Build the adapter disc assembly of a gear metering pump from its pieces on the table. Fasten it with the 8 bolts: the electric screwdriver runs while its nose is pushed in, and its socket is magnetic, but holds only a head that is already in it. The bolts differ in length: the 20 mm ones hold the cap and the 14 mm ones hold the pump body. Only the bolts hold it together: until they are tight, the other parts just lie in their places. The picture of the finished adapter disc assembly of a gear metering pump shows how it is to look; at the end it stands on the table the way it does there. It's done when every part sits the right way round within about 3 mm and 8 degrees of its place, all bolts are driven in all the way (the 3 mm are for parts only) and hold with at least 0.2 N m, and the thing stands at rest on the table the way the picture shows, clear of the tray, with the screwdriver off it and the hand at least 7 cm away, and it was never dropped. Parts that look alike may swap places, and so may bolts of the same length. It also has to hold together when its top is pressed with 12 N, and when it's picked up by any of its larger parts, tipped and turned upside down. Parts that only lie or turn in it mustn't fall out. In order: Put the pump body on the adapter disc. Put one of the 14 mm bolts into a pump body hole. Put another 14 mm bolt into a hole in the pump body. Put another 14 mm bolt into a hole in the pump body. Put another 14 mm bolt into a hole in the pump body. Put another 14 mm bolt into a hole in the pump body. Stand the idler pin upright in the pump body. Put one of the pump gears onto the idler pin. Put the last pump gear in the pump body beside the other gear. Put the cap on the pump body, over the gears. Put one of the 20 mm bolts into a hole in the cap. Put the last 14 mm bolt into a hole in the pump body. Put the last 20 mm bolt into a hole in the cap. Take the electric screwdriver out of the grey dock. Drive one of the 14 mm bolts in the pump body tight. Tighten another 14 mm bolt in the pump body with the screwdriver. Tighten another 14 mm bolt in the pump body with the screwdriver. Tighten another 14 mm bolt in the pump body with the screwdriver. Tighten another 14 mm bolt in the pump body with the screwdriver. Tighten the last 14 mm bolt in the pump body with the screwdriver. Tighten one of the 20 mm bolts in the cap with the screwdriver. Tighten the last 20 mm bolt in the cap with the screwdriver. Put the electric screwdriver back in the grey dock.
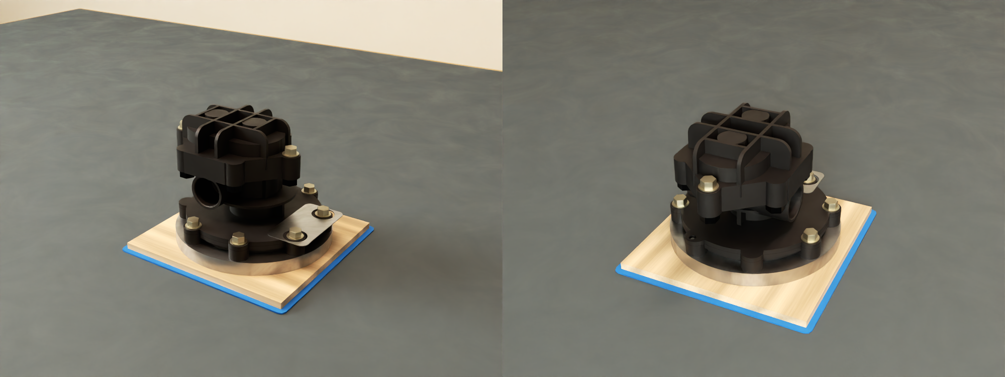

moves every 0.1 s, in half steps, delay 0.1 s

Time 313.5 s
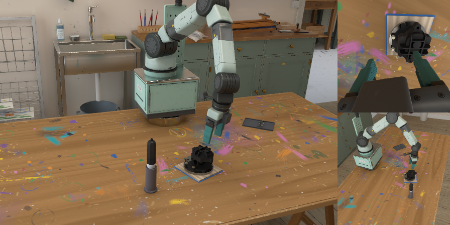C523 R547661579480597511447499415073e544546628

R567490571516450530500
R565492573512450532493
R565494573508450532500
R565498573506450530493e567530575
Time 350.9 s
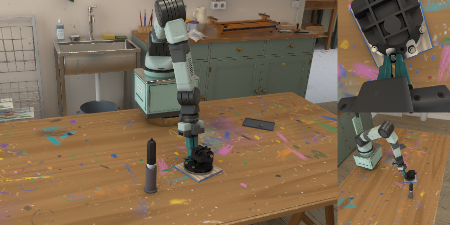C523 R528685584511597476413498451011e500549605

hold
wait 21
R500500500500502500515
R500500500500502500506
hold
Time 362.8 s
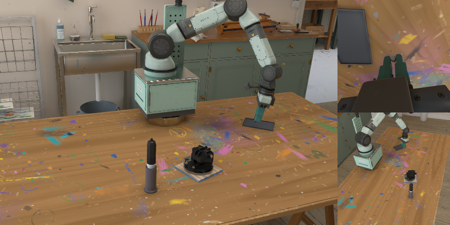C523 R602673648493600501486500401011e568547677

R451478430492512466500
R457480440494510472500
R463482448494510476500
R462484450494508478500
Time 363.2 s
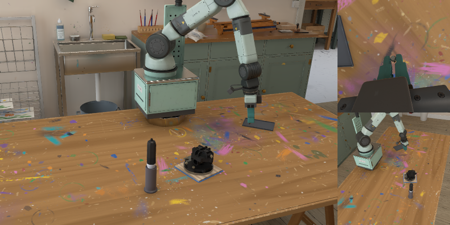C523 R592669633518598496477500403011e553536653

R460486452494508480500
R460486456496508480500
R454484450494510478500e385506393
R445484439492512474500e381512407
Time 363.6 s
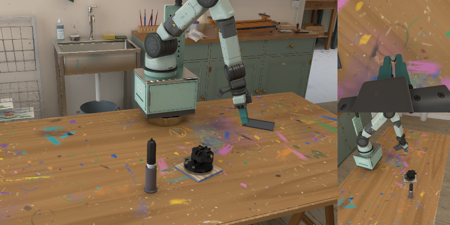C523 R584666623532594490471500404011e531535628

R437484433490514472500
R431484433490514474500
R427484433490514476500
R423484435490516476500
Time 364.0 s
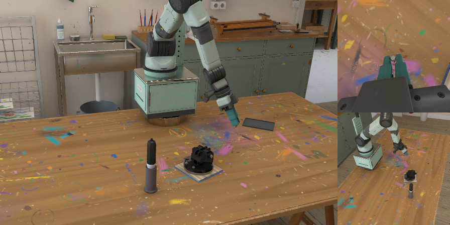C523 R568661607550584478460499408011e503539613

R421486437490516478500
R417490437490516482500
R415494439492514484500
R413498441492516486500
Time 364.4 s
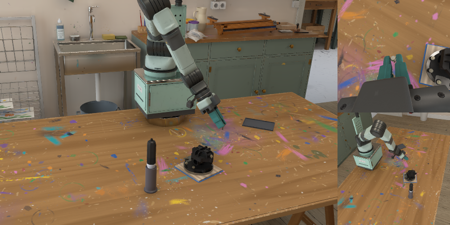C523 R552659595557575468451499413011e475545609

R415502443492516488500
R415508447494516492500e394536519
R422514451496514494500
R440522459496512494500
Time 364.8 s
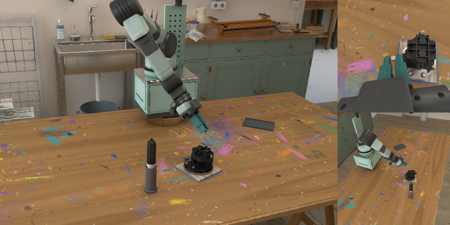C523 R534660583559569457441500419011e452553613

R460526468496508496500
R480528476
R492524484500502500500
R500518492500502500500
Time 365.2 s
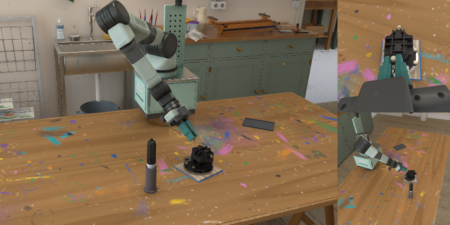C523 R527666577559566453438500422011e446560612

R502510494
R502506498
R502502500
hold
